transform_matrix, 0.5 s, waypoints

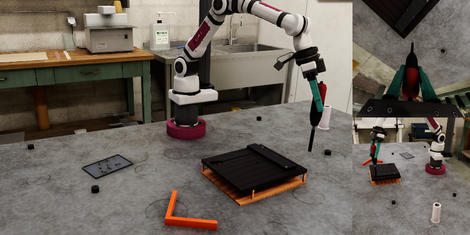R 501 210 243, 26 25 -93, -70 71 0, 34. Camera 1182 -538 537, -87 36 -34, 38 92 0
matrix: -0.661 -0.702 0.264 0.501 -0.655 0.712 0.254 0.210 -0.366 -0.005 -0.930 0.243; gripper: 0.034

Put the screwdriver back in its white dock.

matrix: -0.549 -0.806 0.220 0.462 -0.747 0.592 0.302 0.320 -0.374 0.002 -0.928 0.252; gripper: 0.000
